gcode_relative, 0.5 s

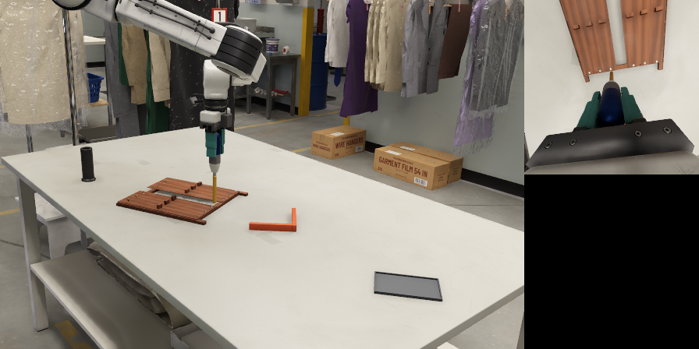R 716 35 190, -1 0 -100, 90 43 -1, 34. Base. Camera -189 -1248 644, 61 72 -32, 77 -64 3

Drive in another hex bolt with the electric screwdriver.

G91 G1 X-4.1 Y7.1 Z-3.9 A0.0 B0.0 C0.0 S0.2
